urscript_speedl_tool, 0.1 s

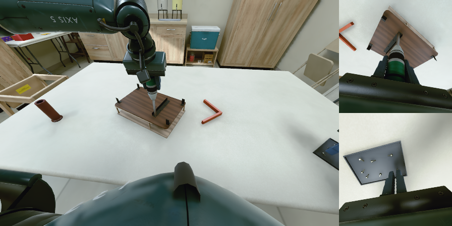R 615 400 202, 0 100 0, -90 0 -43, 6. L -63 218 359, 4 94 34, -99 1 11, 37. Base. Head 6 45. Camera 437, 0 71 71, 100 0 0

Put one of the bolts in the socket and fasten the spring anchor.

speedl(in_tool([0.000, 0.000, 0.000, 0.00, 0.00, 0.00]), a=5) # right
rq_move(236) # right
speedl(in_tool([0.006, 0.000, 0.015, 0.00, 0.00, 0.00]), a=5) # left
rq_move(254) # left
set_base([0.000, 0.000, 0.00])
set_head([0.00, 0.00])
